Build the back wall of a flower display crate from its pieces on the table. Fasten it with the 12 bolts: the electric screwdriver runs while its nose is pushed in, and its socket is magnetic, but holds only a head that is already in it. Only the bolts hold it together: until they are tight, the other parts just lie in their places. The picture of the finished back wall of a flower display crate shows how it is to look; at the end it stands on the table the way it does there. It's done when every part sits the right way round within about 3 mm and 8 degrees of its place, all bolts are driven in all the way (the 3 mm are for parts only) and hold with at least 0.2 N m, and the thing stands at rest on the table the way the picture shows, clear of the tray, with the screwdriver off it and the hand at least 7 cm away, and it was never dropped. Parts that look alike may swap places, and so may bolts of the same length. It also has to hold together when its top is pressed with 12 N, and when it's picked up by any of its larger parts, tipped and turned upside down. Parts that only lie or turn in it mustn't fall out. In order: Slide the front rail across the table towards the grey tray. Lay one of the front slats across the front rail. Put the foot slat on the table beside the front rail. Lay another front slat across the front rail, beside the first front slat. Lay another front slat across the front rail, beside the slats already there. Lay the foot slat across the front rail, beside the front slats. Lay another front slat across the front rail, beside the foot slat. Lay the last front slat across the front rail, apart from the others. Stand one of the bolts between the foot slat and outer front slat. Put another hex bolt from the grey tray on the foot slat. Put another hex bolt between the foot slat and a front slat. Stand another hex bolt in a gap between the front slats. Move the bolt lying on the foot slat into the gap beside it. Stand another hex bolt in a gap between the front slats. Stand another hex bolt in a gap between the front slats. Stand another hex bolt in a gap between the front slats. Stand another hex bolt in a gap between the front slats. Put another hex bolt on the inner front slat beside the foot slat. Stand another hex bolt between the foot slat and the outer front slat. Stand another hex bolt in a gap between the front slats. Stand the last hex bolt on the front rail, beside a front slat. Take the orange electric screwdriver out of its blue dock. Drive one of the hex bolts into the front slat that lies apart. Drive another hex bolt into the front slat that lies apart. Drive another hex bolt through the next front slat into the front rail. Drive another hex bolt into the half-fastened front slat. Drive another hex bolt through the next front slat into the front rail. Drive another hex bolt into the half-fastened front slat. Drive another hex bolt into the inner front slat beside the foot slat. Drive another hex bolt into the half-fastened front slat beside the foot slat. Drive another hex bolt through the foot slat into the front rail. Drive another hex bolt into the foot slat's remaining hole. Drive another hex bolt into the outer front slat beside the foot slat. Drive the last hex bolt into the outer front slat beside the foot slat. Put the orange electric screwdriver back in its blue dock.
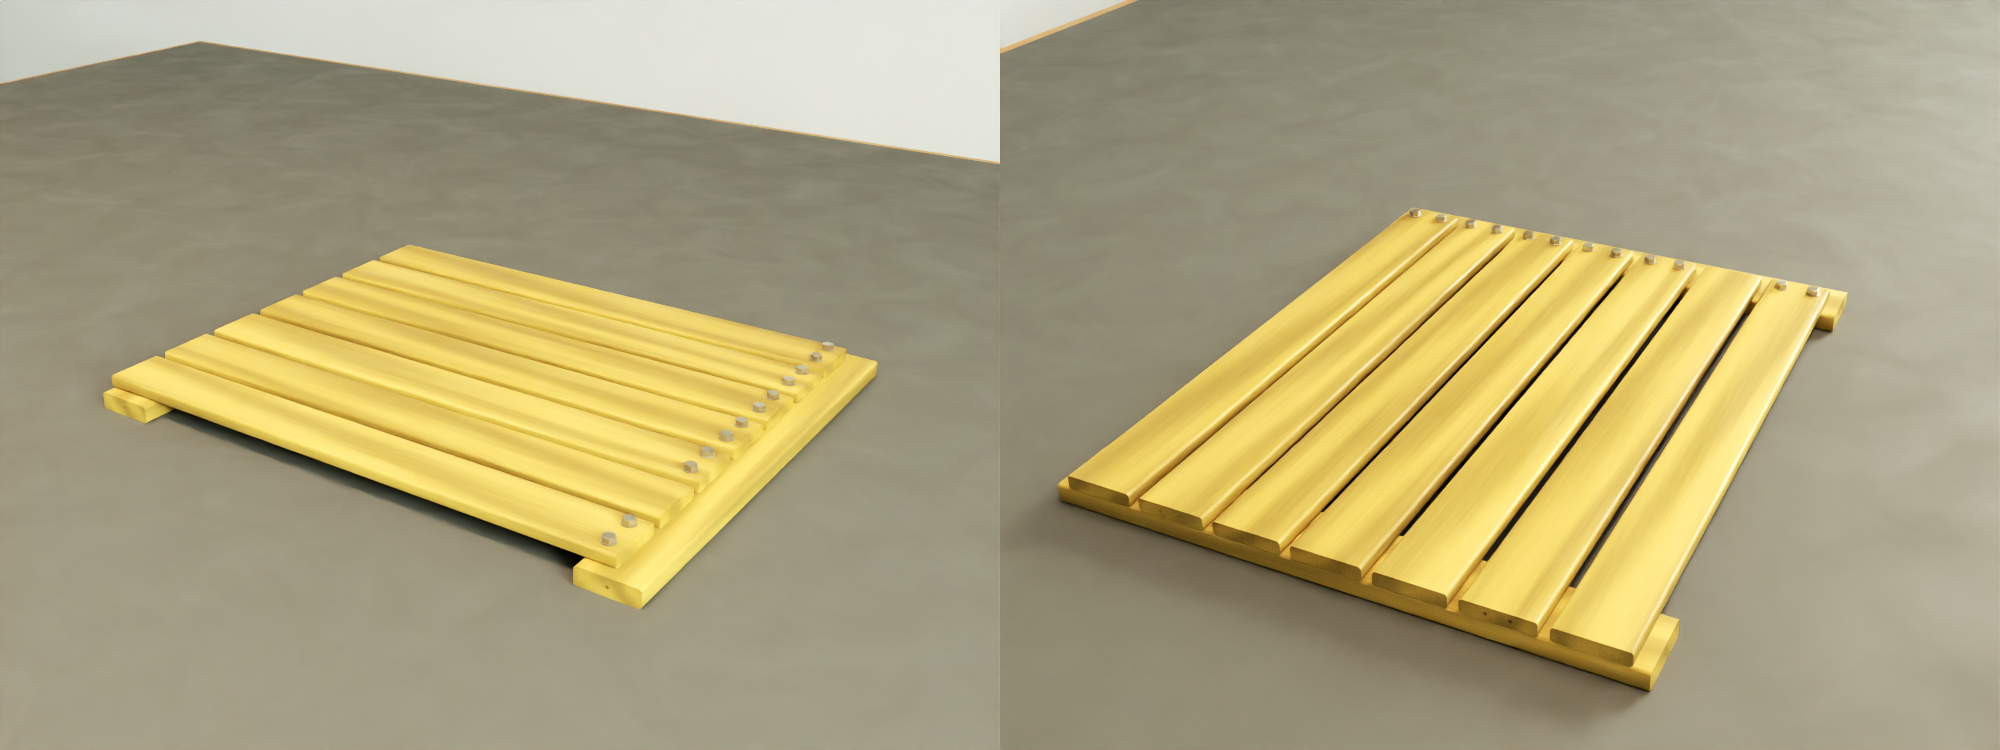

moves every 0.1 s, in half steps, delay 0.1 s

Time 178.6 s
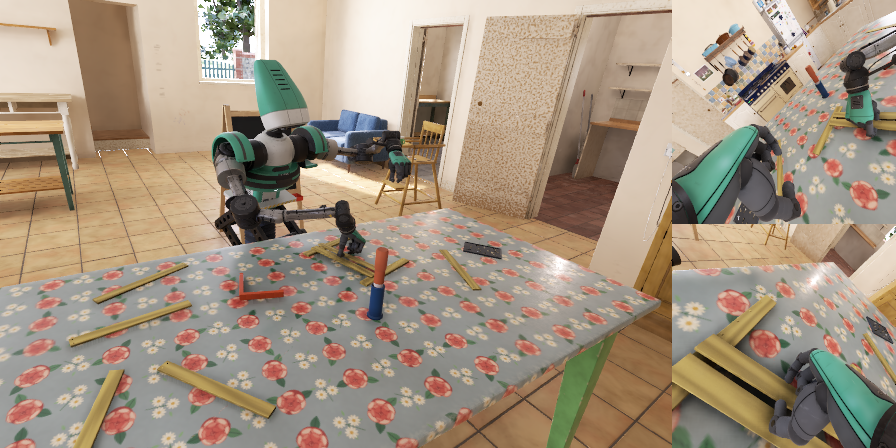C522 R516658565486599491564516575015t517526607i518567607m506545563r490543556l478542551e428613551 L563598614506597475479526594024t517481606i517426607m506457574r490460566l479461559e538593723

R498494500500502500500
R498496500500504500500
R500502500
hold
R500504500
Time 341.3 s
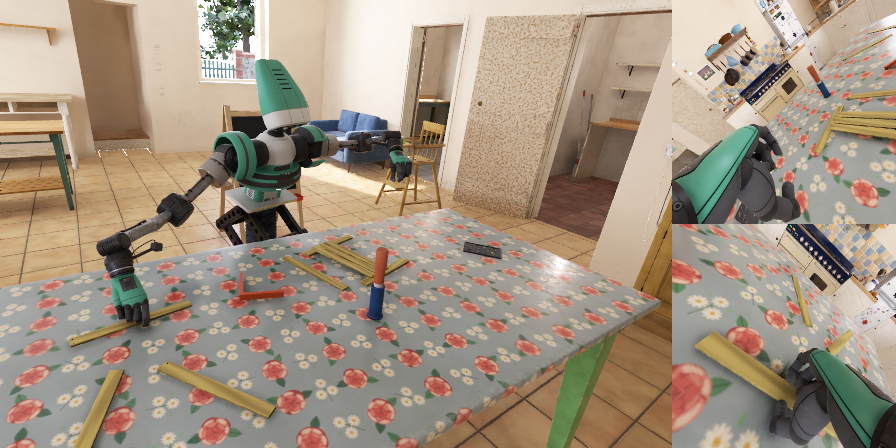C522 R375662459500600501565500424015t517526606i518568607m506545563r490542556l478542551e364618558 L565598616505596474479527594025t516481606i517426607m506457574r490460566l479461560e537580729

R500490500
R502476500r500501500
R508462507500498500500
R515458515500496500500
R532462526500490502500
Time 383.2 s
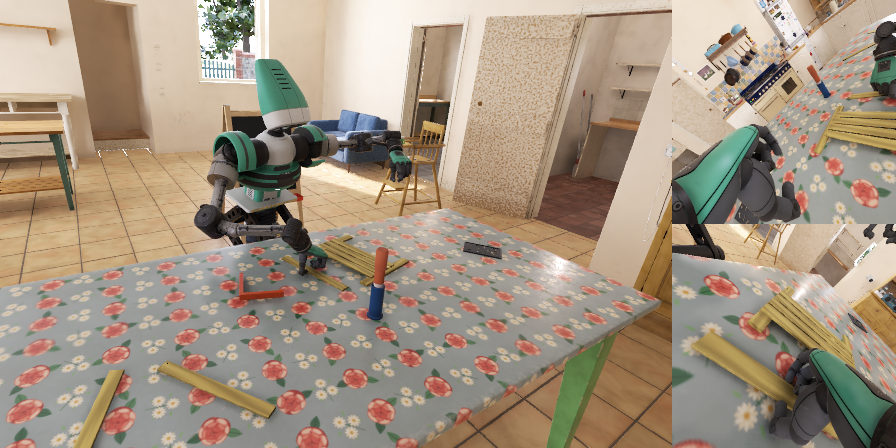C522 R485661537500600500567500574015t517525606i518567607m506544570r490540562l479539556e397625552 L565598615505596474479527594025t516481606i517426607m506457574r490460566l479461560e537580729

Rt500505498m500500497l500500498
Rm500500497r500501497l500500498
Rm500500497r500501497l500501498
Rm500500497l500501498
Rm500501498r500501498
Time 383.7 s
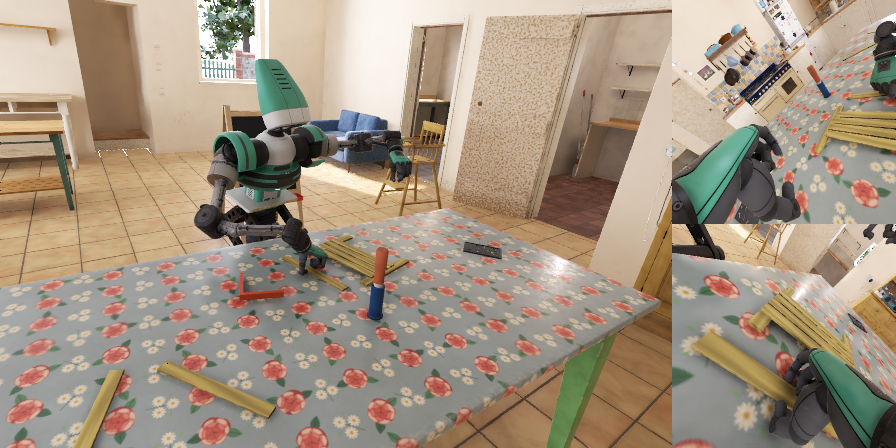C522 R485661537500600500567500574015t517526607i518567607m507544566r490541558l479540553e398625552 L565598615505596474479527594025t516481606i517426607m506457574r490460566l479461560e537580729

Rm500501498l500501499
Rr500501499
Rr500502499l500501499
R498502502
R498498502
R498490502
R498480500
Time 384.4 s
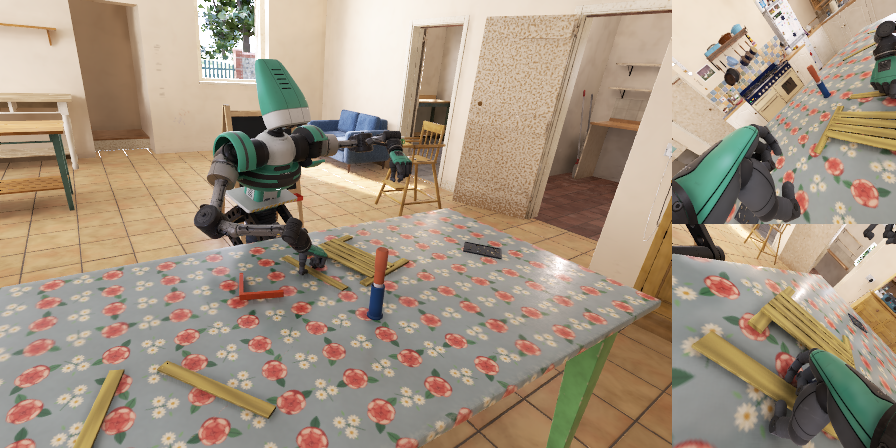C522 R485661537499600500567500575015t517526606i518567608m507545562r490543555l478542551e397625552 L565598615505596474479527594025t516481606i517426607m506457574r490460566l479461560e537580729

R503468504498500500500i500493497
R510458510
R523460520498500502500i501493497
R537468531496500503500
R550476545495500505500
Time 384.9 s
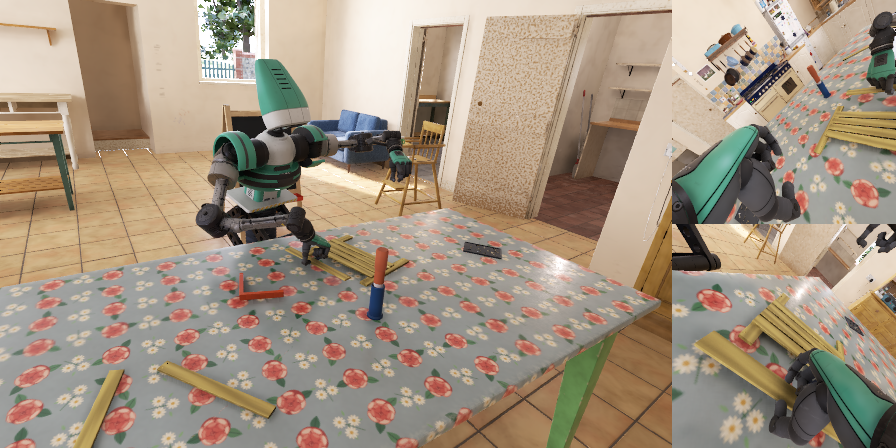C522 R488652540498600499567502574015t517526606i517567608m507545562r490543555l478542551e400623551 L564598615506596474479527594025t516481606i517426607m506457574r490460566l479461560e537580729

R561484559495500505500
R569490567495500505500
R574492568493500506500
R576492568493500506500
R576494570493500506500
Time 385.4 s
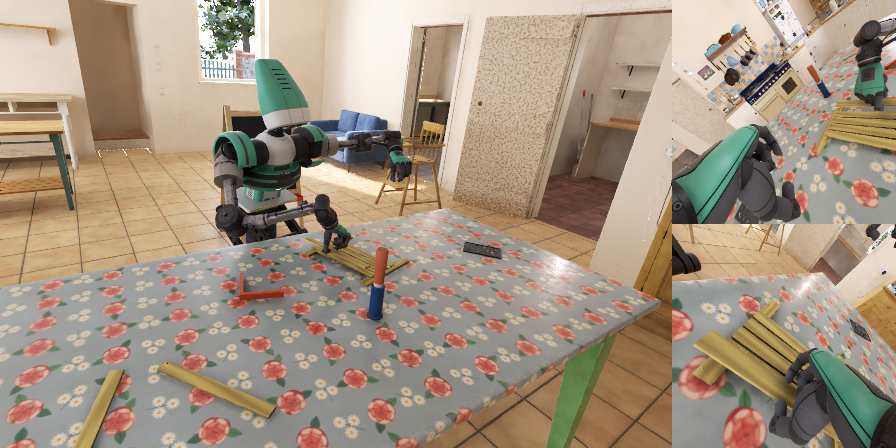C522 R505649556493599493566510574015t517526606i517567608m507545562r490543555l478542551e415623553 L565598615506596474479527594025t516481606i517426607m506457574r490460566l479461560e537580729

R576494570493500506500
R576494570493500504500
R573494566493502504500
R570496561495502505500
R560502553495500503500
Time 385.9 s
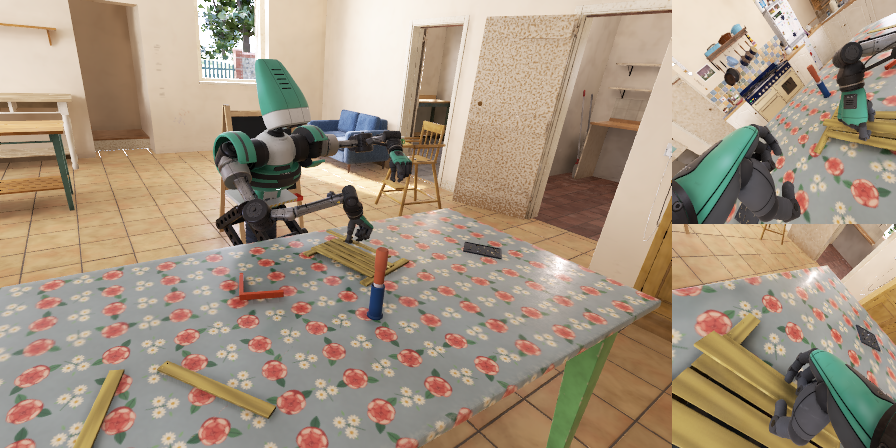C522 R525648574487598487566519573015t517526606i517567608m507545562r490543555l478542551e436619560 L565598615506596474478527594025t516481606i517426607m506457574r490460566l479461560e537580729

R548512545495500503500
R533520532
R518524519
R506524507
R500516502
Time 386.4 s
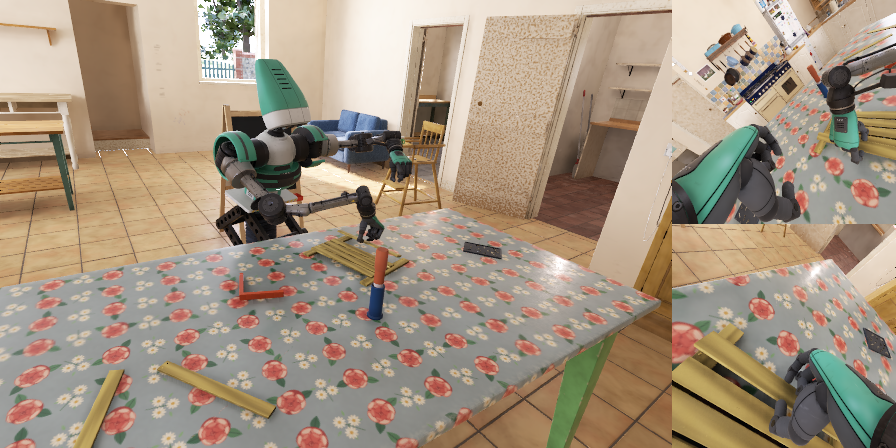C522 R535652583484597484565523572015t517526606i517567608m507545562r490543555l478542551e448616568 L565598615505596474479527594025t516481606i517426607m506457574r490460566l479461560e537580729

R500510500
hold
hold
hold
Ri501493496
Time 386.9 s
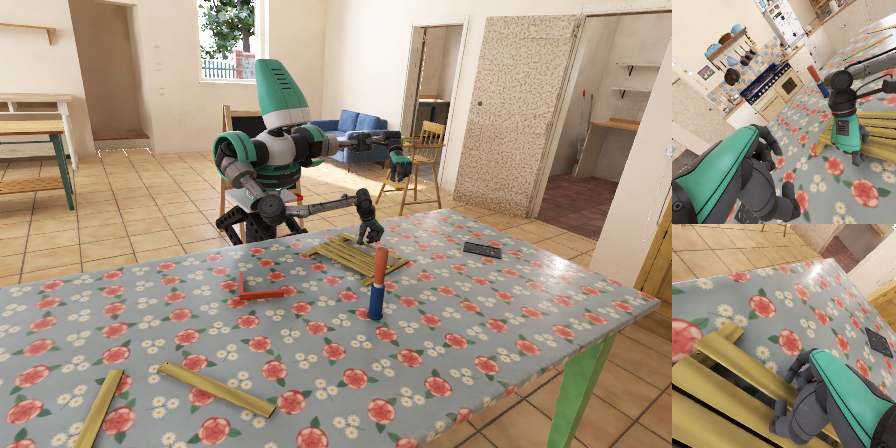C522 R535654583484597484565522572015t517526606i517567608m507545562r490543555l478542551e448617569 L565598615505596474479527594025t516481606i517426607m506457574r490460566l479461560e537580729

hold
hold
Ri501493497
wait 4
Rt499504498
hold
hold
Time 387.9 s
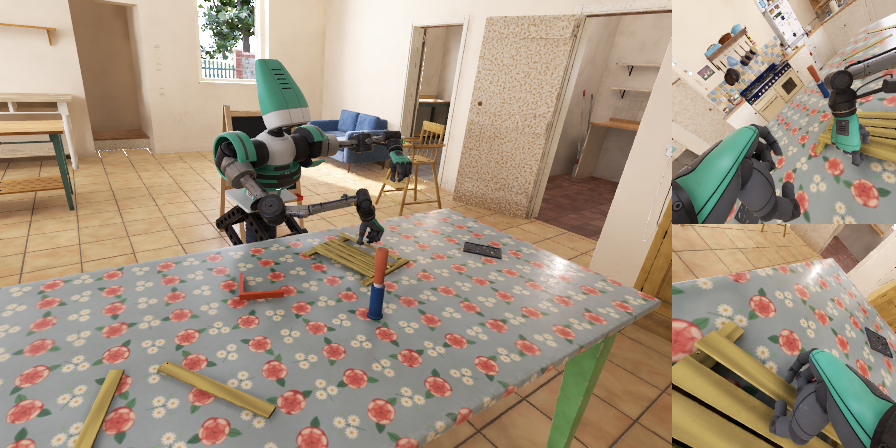C522 R535654583484598484566522572015t517526606i517567607m507545562r490543555l478542551e448617569 L565598615505596474479527594025t516481606i517426607m506457574r490460566l479461560e537580729

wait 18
Rt499504499
hold
hold
Rt499504498
hold
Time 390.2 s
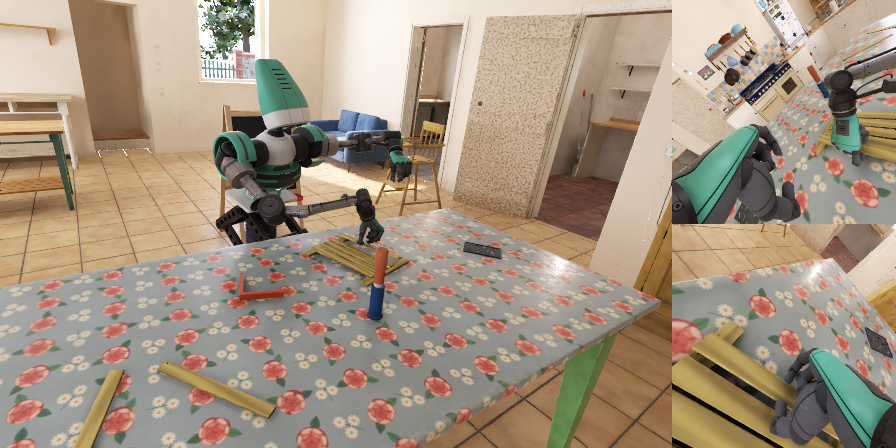C522 R535654583484598484566522572015t517526607i517567607m507545562r490543555l478542551e448617569 L565598615505596474479527594025t516481606i517426607m506457574r490460566l479461560e537580729

hold
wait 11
Rt500504498
hold
hold
hold
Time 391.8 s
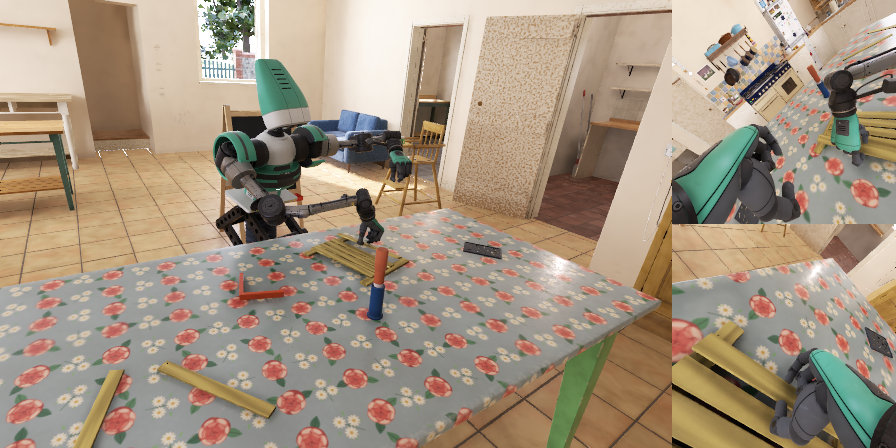C522 R535654583484598484566522572015t516526607i517567607m507545562r490543555l478542551e448617569 L565598615505596474479527594025t516481606i517426607m506457574r490460566l479461560e537580729

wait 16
R498500502
R497504505500498498500
R497510505500496498500
R497512505500496498500
R497512505500498498500
R498512502
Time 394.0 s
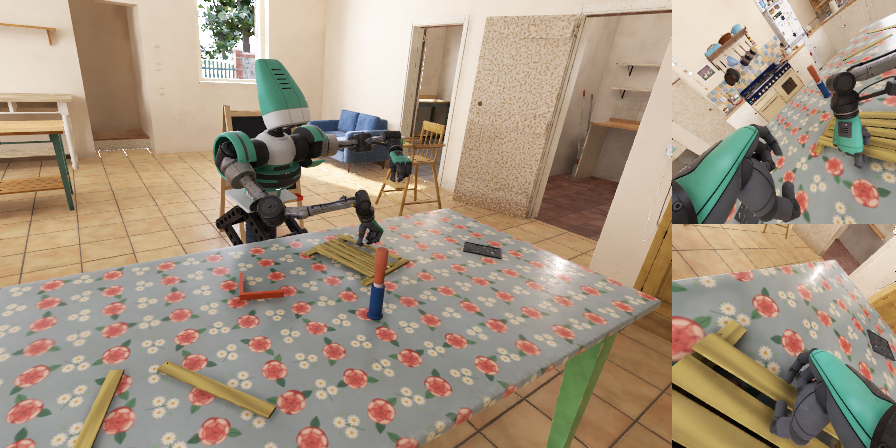C522 R535656584486598484564522573015t516526607i517567607m507545562r490543555l478542551e447618569 L565598615505596474479527594025t516481606i517426607m506457574r490460566l479461560e537580729

R498510500
hold
R500502500
hold
hold
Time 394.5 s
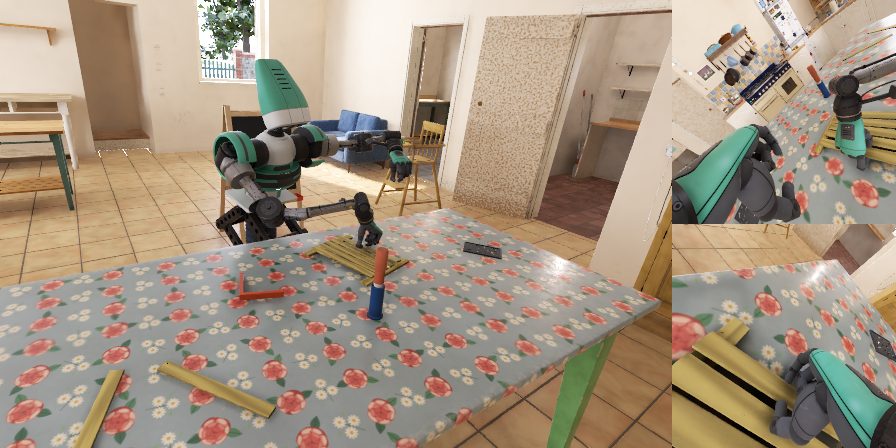C522 R535658584486598484564521574015t517526607i517567607m507545562r490543555l478542551e446619569 L565598615505596474479527594025t516481606i517426607m506457574r490460566l479461560e537580729

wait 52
Ri501493498
hold
hold
hold
R500500500
R500498500
R500494500e498494492
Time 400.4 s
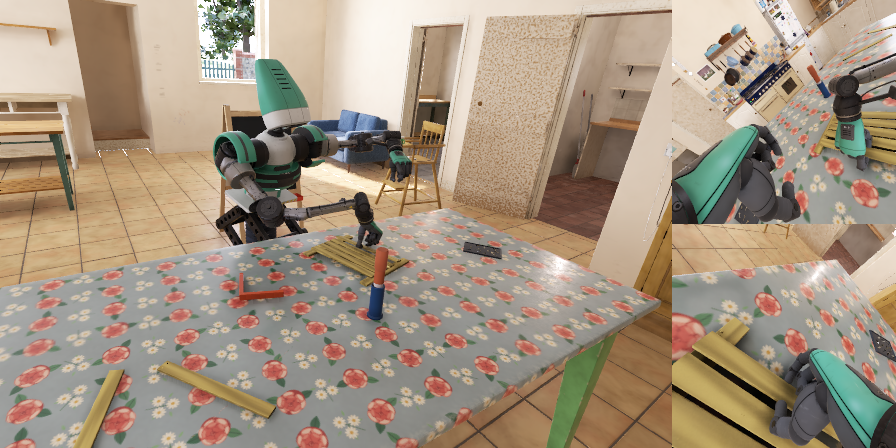C522 R535658584486598484564521574015t517526607i517567608m507545562r490543555l478542551e446619569 L565598615505596474479527594025t516481606i517426607m506457574r490460566l479461560e537580729

hold
R500496498502502500500
R500498498502504500500
R500502500
R500504500
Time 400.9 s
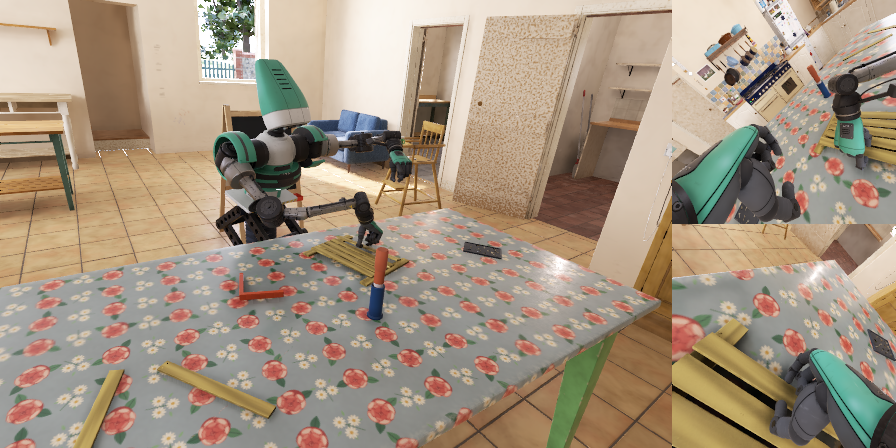C522 R535657584486598484565521573015t517526607i517567608m507545562r490543555l478542551e446619568 L565598615505596474479527594025t516481606i517426607m506457574r490460566l479461560e537580729

R500504500
hold
hold
hold
hold
hold
hold
hold
hold
hold
hold
hold
hold
hold
hold
Ri501493497
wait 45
Rt500503499i501496498
Rt500501500i500499500
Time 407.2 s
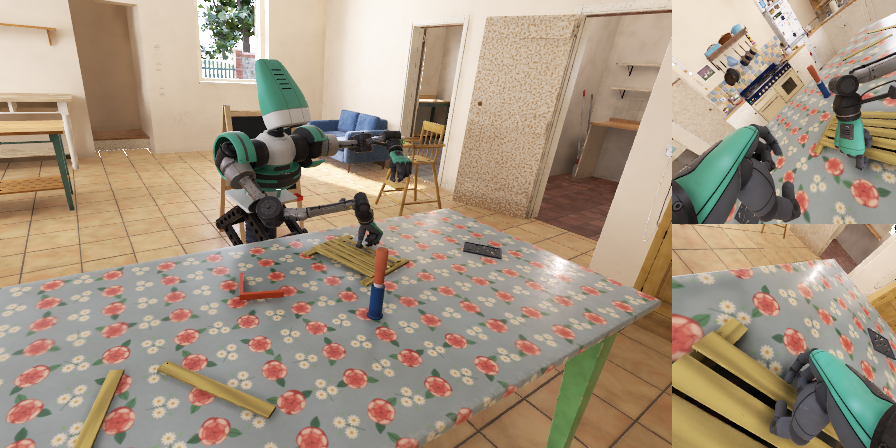C522 R535658584486598485565521573015t517526607i517567608m507545562r490543555l478542551e446619568 L565598615505596474479527594025t516481606i517426607m506457574r490460566l479461560e537580729

Rt500499500i500501500
Rt500498500i500502500
hold
hold
Rt499497500i499504500m500499505r500498504l500498504
R498498500t500495500i499506500m500498507l500499503
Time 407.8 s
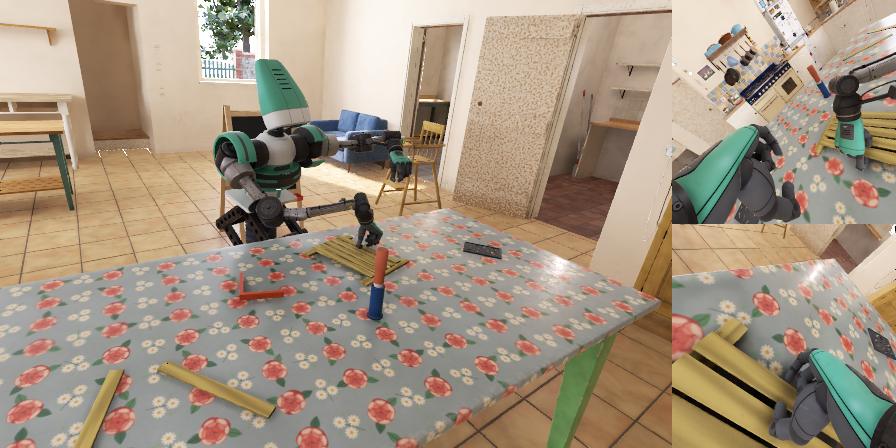C522 R535658584486598485565521573018t517524607i517569608m507545562r490543555l478542551e446619568 L565598615505596474479527594025t516481606i517426607m506457574r490460566l479461560e537580729

R498496500m500499509r500498507l500498506
R498496498m500500506r500499504
R497496496m500500504r500500504l500500503
R497498496m500500502r500499504l501500503
R497498496m500500502
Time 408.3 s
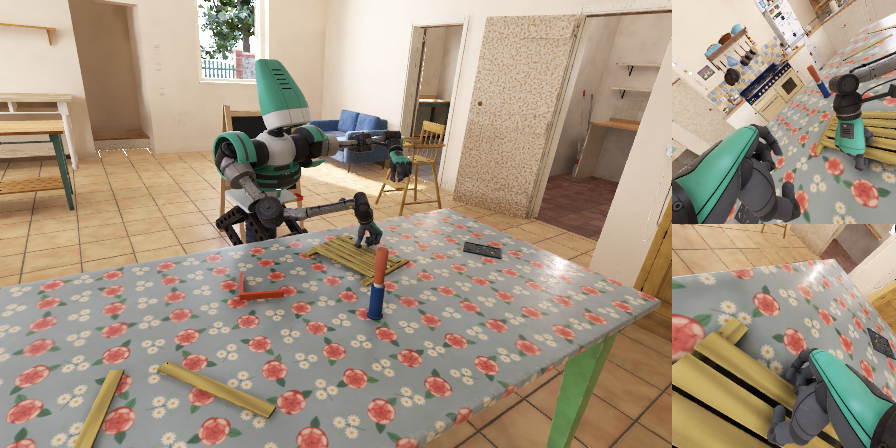C522 R534658584486598485565521573025t517519607i516574608m507543572r490541563l478539557e445619568 L565598615505596474479527594025t516481606i517426607m506457574r490460566l479461560e537580729

R497498496
hold
R498500498
R496500499
hold
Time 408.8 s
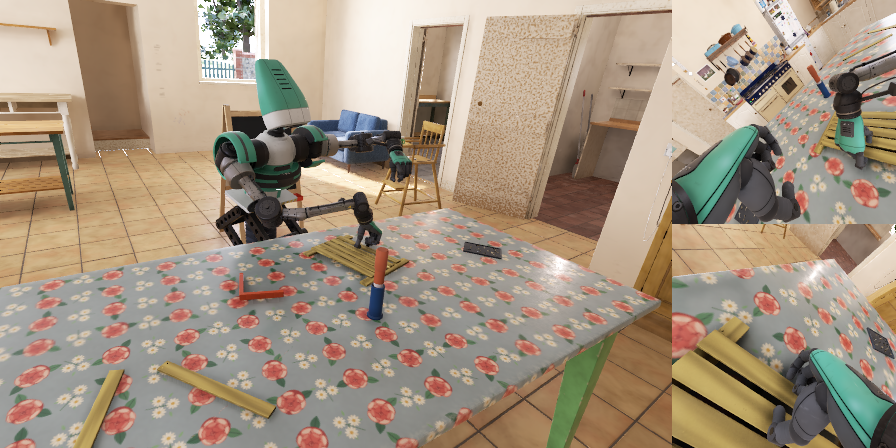C522 R534658583486598485565521573025t517519607i516575608m506543574r490540566l479539560e445619567 L565598615505596474479527594025t516481606i517426607m506457574r490460566l479461560e537580729

R498500498
R500500498
R500500498
hold
R498498498
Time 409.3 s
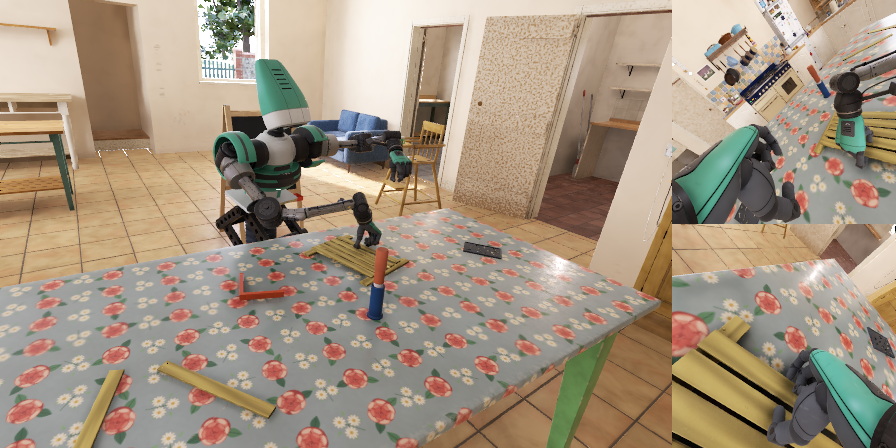C522 R533658582486598485565521573025t517519607i516575608m506543574r490540566l479539560e445619567 L565598615505596474479527594025t516481606i517426607m506457574r490460566l479461560e537580729

hold
R498500498
R497500496
hold
R498498498
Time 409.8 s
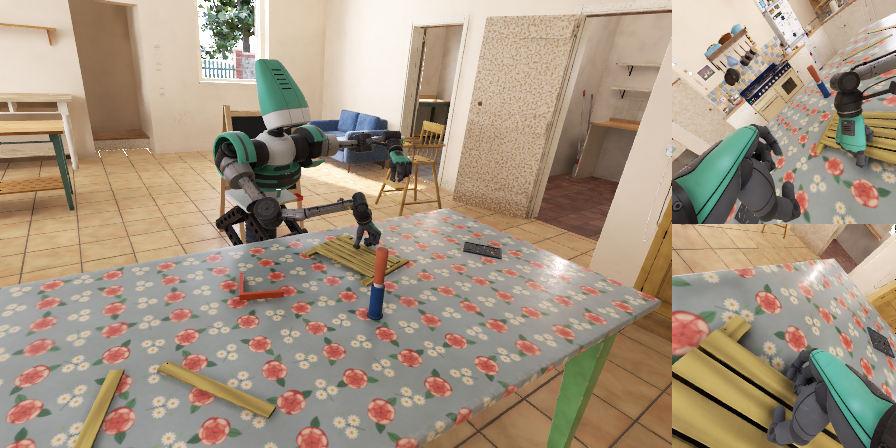C522 R533658582486598485565521573025t517519607i516575608m506543574r490540566l479539560e444619567 L565598615505596474479527594025t516481606i517426607m506457574r490460566l479461560e537580729

R500498502
R503498505
R506498507
R505494505
R502486502
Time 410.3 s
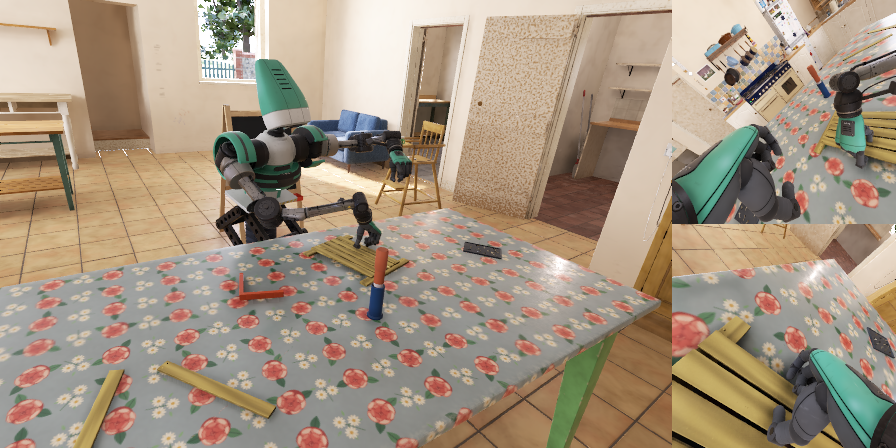C522 R533657583486598485565521573025t517519607i516575608m506543574r490540566l479539560e445619567 L565598615505596474479527594025t516481606i517426607m506457574r490460566l479461560e537580729

R500472500
R500458500
R500446500
R500446502
R498458502
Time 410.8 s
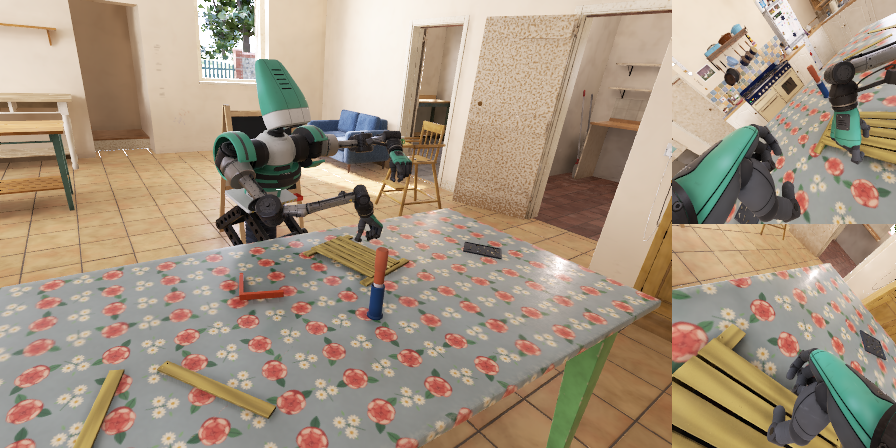C522 R534649583486598484566521573025t517519607i516575608m506543574r490540566l479539560e446616566 L565598615505596474479527594025t516481606i517426607m506457574r490460566l479461560e537580729

R498474500
R498488500
hold
hold
hold
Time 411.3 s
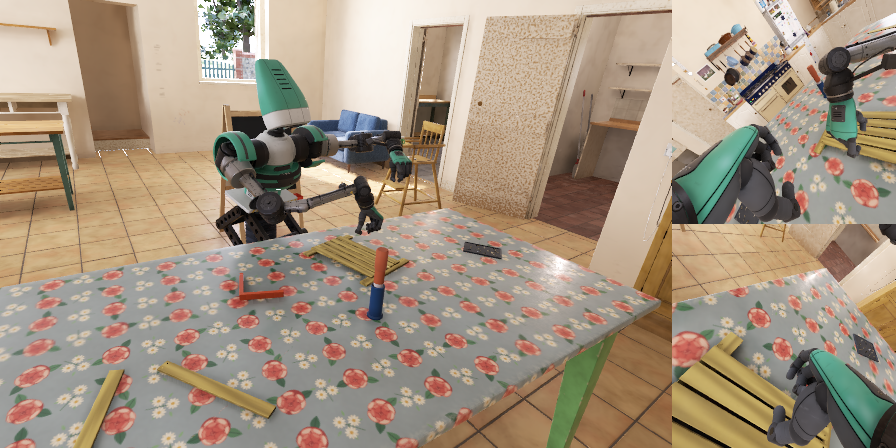C522 R534643583486598485565521573025t517519607i516575608m506543574r490540566l479539560e447614565 L565598615505596474479527594025t516481606i517426607m506457574r490460566l479461560e537580729

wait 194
R497496496500502498500
R492490489500504498500
R481482479501508496500
R470474465502516491500
R458466454504522489500
R447456442505528487500
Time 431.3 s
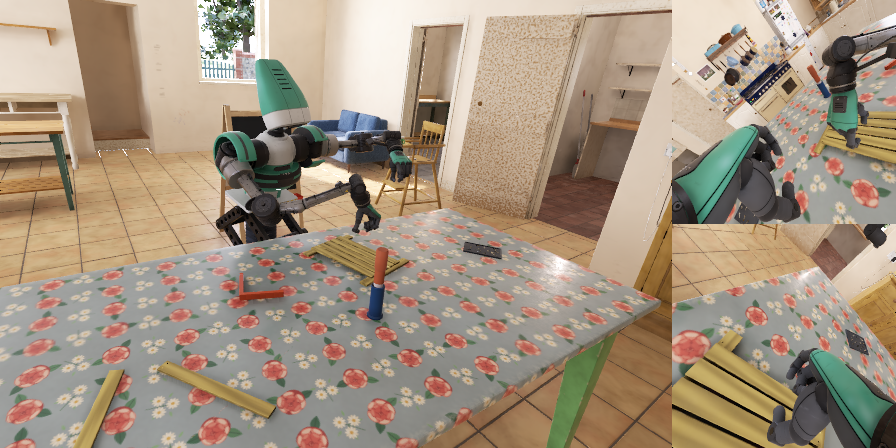C522 R530639579489598486571518568025t517519607i516575608m506543574r490540566l479539560e442615562 L565598615505596474479527594025t516481606i517426607m506457574r490460566l479461560e537580729

R439450435507532486500
R439448433507532486500
R439446433505532487500
R439446433505532487500
R439446433507532486500
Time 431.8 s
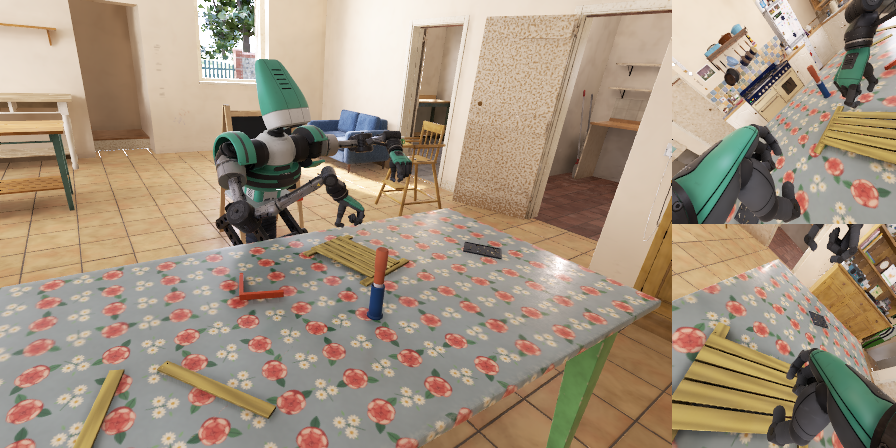C522 R515626562500600493589503546025t517519607i516575608m506543574r490540566l479539560e423619552 L565598615505596474479527594025t516481606i517426607m506457574r490460566l479461560e537580729

R439446435507532486500
R437446435505532487500
R437448435505532487500
R437448435505532485500
R437448435505532485500
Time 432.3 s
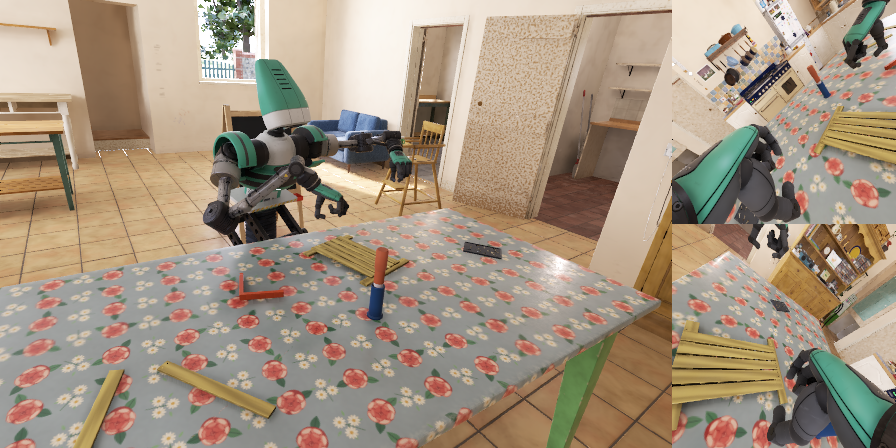C522 R499612544512599497598488517025t517519607i516575608m506543574r490540566l479539560e405618548 L565598615505596474479527594025t516481606i517426607m506457574r490460566l479461560e537580729

R442452439505530487500
R452460445506526489500
R462470457504520491500
R475480470503512495500
R486488482502508498500
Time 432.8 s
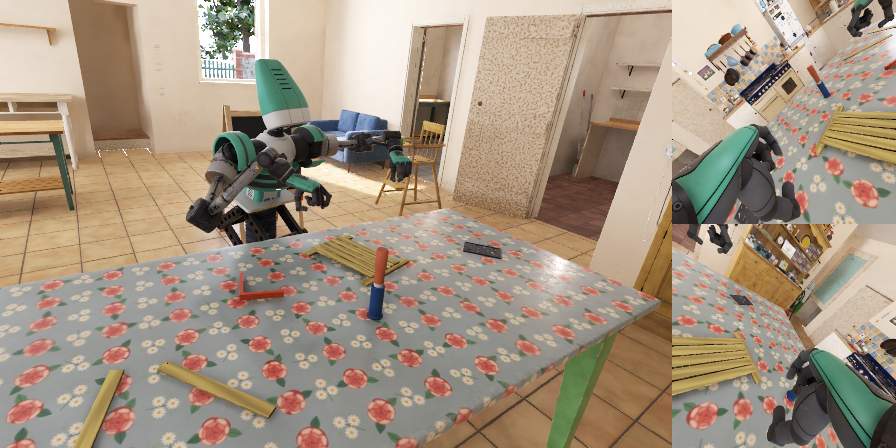C522 R486600529524597497597476491025t517519607i516575608m506543574r490540566l479539560e392617547 L565598615505596474479527594025t516481606i517426607m506457574r490460566l479461560e537580729

R494494493
hold
hold
hold
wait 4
B498498502
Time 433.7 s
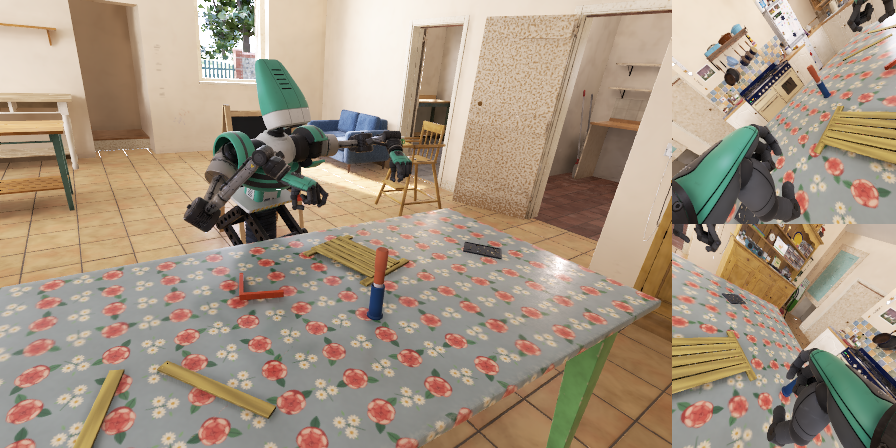C522 R484599527525597497596475487025t517519607i516575608m506543574r490540566l479539560e391616547 L565598615505596474479527594025t516481606i517426607m506457574r490460566l479461560e537580729

B495493506
B492487510
B489481514
B485476519
B482471523
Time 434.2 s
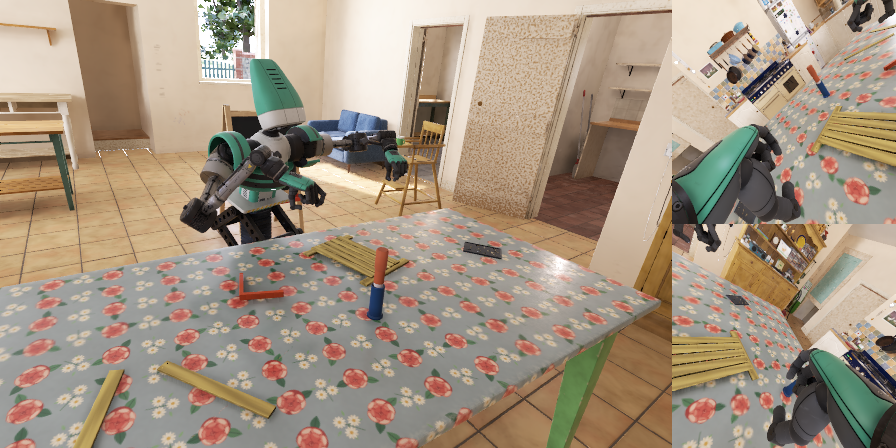C522 R482599527525597498596475491025t517519607i516575608m506543574r490540566l479539560e388616544 L559598618506596474475527593025t516481606i517426607m506457574r490460566l479461560e530580731

B479466527
B477462530
B475458532
B473455534
B471453537
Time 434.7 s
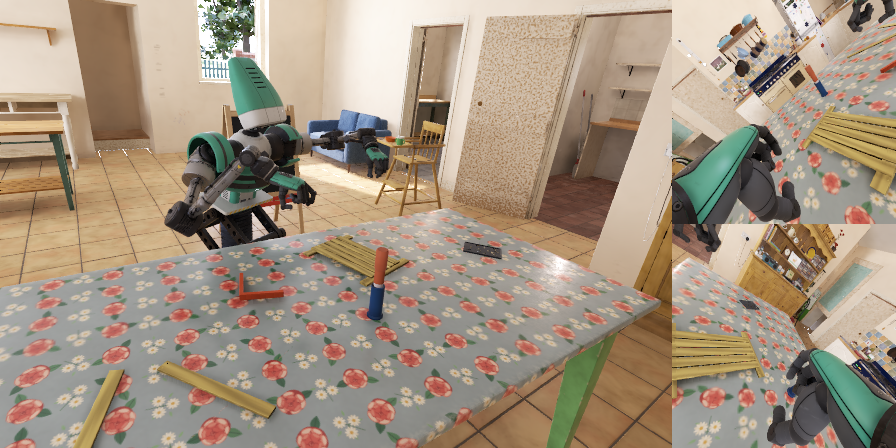C522 R474599527525597500597475501025t517519607i516575608m506543574r490540566l479539560e380616535 L541598626509596475465527590025t516481606i517426607m506457574r490460566l479461560e501580735

B471452538
B471450538
B470450539
B470451539
B471452537
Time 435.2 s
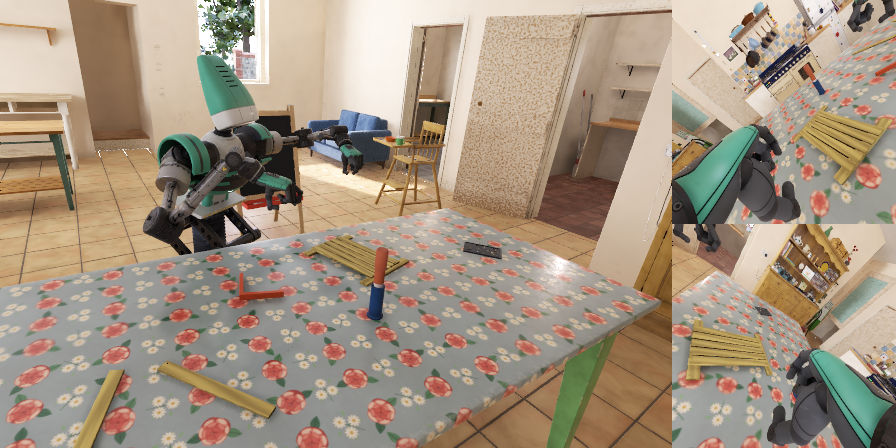C522 R465599526525597503596475514025t517519607i516575608m506543574r490540566l479539560e370616520 L519598633512596476454527585025t516481606i517426607m506457574r490460566l479461560e462580735

B473454535
B474457534
B476460531
B478464528
B481469525
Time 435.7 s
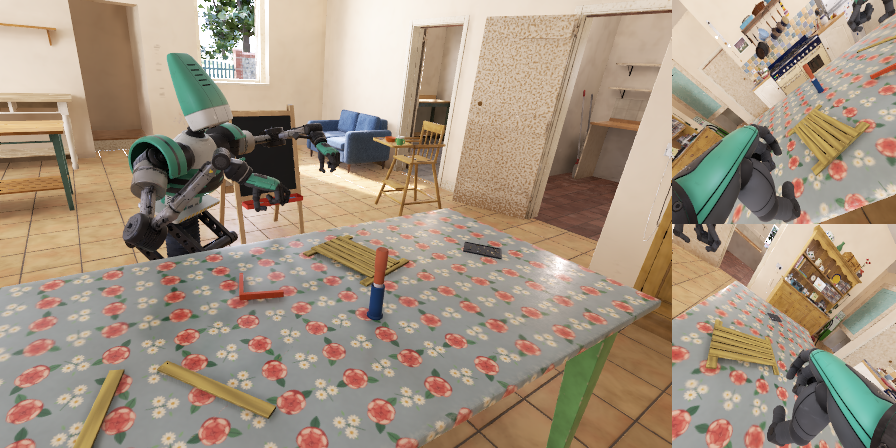C522 R455599523524597507593475527025t517519607i516575608m506543574r490540566l479539560e362616506 L493598637516596478443527577025t516481606i517426607m506457574r490460566l479461560e426580731

B483473521
B486478517
B490484512
B494490508
hold
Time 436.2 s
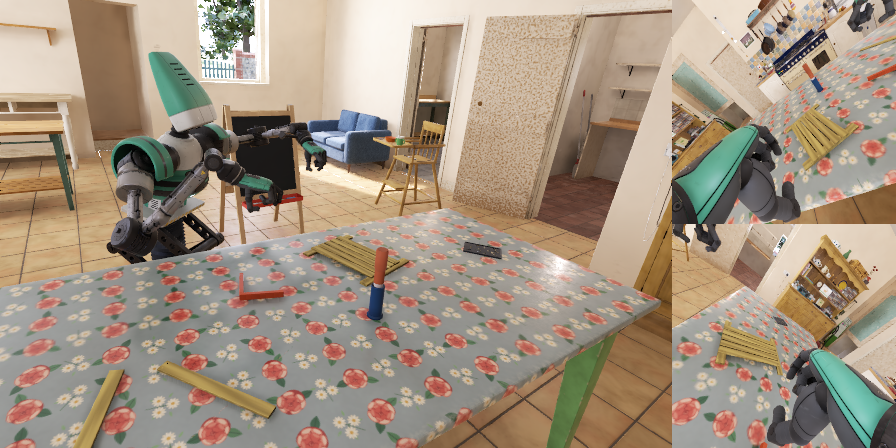C522 R450599521524597509591475533025t517519607i516575608m506543574r490540566l479539560e359616497 L482598637517596479438527574025t516481606i517426607m506457574r490460566l479461560e406580726

hold
hold
hold
hold
hold
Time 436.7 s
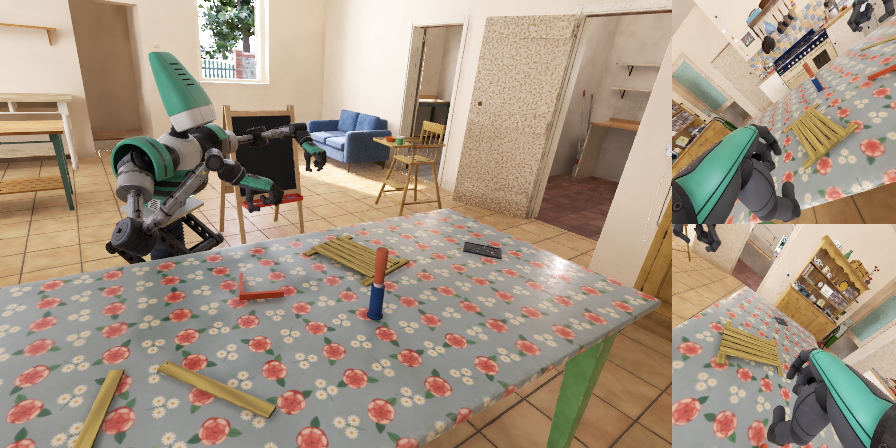C522 R451599522524597509591475533025t517519607i516575608m506543574r490540566l479539560e359616496 L481598638517596479437527573025t516481606i517426607m506457574r490460566l479461560e404580726

hold
hold
hold
hold
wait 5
R497502495
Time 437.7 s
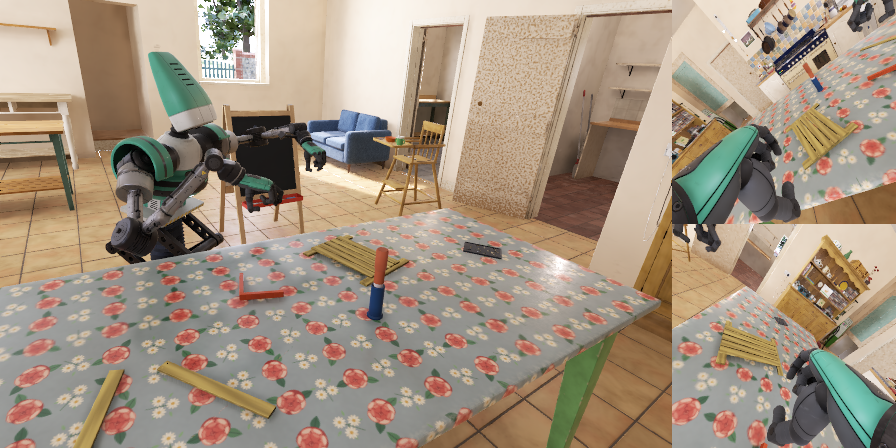C522 R451599522524597509591475533025t517519607i516575608m506543574r490540566l479539560e359616497 L481598638517596479438527573025t516481606i517426607m506457574r490460566l479461560e404580726

R491504488498500500500
R484510473496502501500
R474518456496502501500
R464524438495504503500
R458528425493504504500
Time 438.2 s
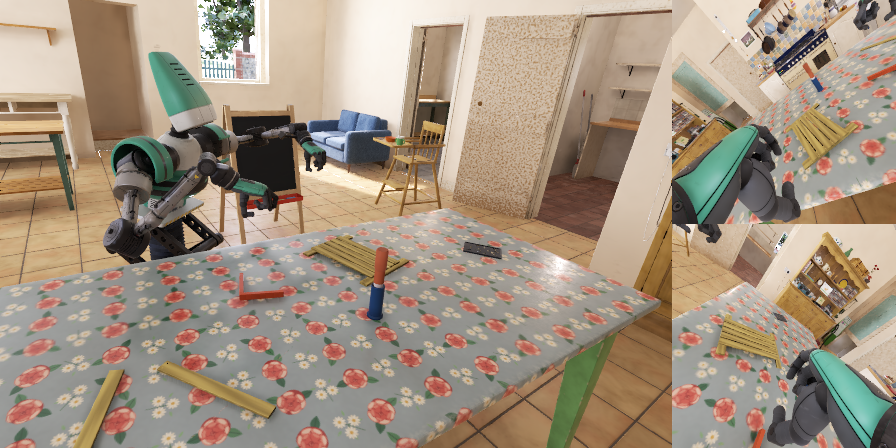C522 R446602514523597506591476533025t517519607i516575608m506543574r490540566l479539560e354617495 L481598638517596479438527573025t516481606i517426607m506457574r490460566l479461560e404580726

R454532418491504504500
R452534416491504504500
R452534416491504504500
R454536416491504504500
R456536415491504504500e468516511
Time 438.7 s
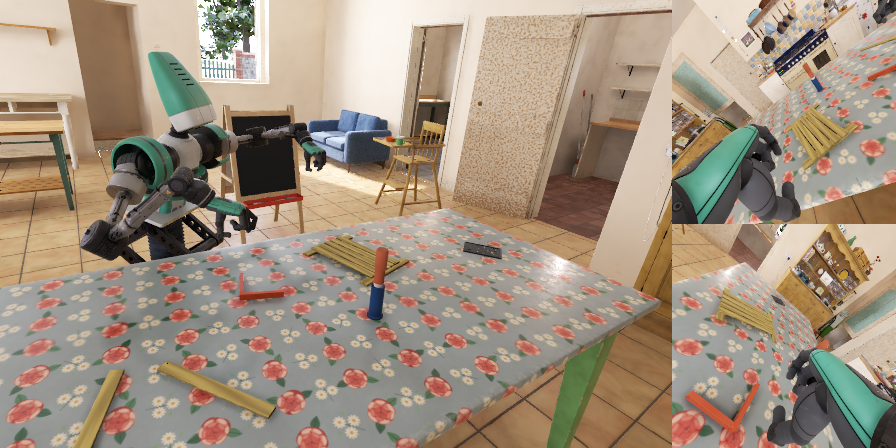C522 R434611492521598498593481531025t517519607i516575608m506543574r490540566l479539560e338619494 L481598638517596479438527573025t516481606i517426607m506457574r490460566l479461560e404580726

R458536417489504504500
R458538417489504504500
R456538415491504504500
R454538416491506504500
R454538418491506504500
